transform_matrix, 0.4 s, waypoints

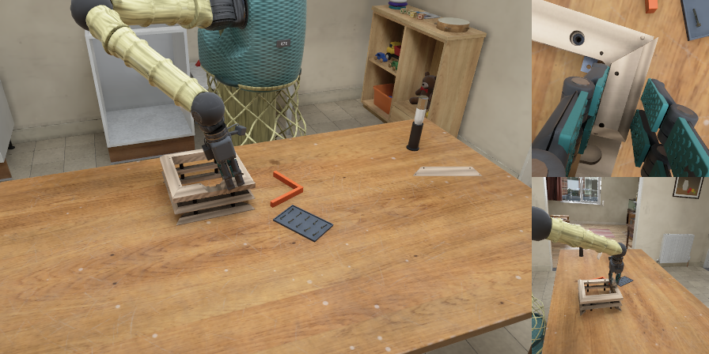R 705 -443 119, 3 26 -97, 99 -12 0, 32. Base. Camera 1705 -862 816, -74 39 -54, 46 89 1
matrix: 0.119 0.992 0.032 0.705 0.959 -0.123 0.257 -0.443 0.259 0.001 -0.966 0.119; gripper: 0.032
base: 0.000 0.000 0.000

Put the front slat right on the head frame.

matrix: 0.124 0.992 0.033 0.705 0.958 -0.128 0.257 -0.443 0.259 0.000 -0.966 0.118; gripper: 0.044
base: 0.000 0.000 -0.001
